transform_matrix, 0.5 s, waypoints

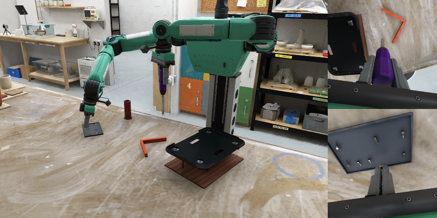R 665 -478 40, 20 -17 -97, 64 77 0, 2. L 610 -39 337, -1 1 -100, -50 -86 0, 29. Base. Camera 1539 510 650, -80 -47 -38, -51 86 1
right matrix: -0.739 0.644 0.198 0.665 0.622 0.765 -0.166 -0.478 -0.258 0.001 -0.966 0.040; gripper: 0.002
left matrix: 0.863 -0.504 -0.013 0.610 -0.504 -0.863 0.013 -0.039 -0.017 -0.005 -1.000 0.337; gripper: 0.029
base: 0.000 0.000 0.000

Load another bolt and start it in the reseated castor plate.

right matrix: -0.739 0.644 0.198 0.664 0.622 0.765 -0.166 -0.478 -0.258 0.001 -0.966 0.036; gripper: 0.004
left matrix: 0.863 -0.504 -0.012 0.610 -0.504 -0.863 0.013 -0.039 -0.017 -0.005 -1.000 0.338; gripper: 0.000
